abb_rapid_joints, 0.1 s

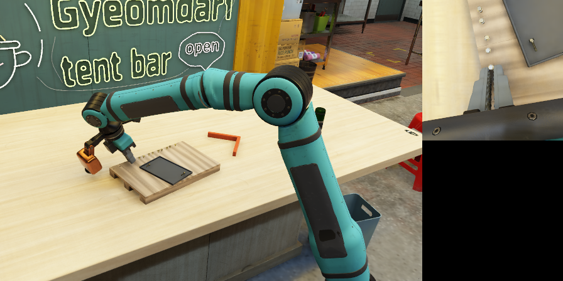R joints -29 22 90 -25 79 -60, 766 292 44, 6 -44 -90, -99 -11 -1, 6. Base. Camera -257 784 725, 68 -56 -47, -60 -80 7
MoveAbsJ [-29.3,22.3,89.8,-24.6,79.5,-60.1], vmax, fine, tool0;
g_MoveTo 5.9;
Set_base [0.0,0.0,0.0];

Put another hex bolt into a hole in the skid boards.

g_MoveTo 19.9;
Set_base [0.0,-0.2,0.0];
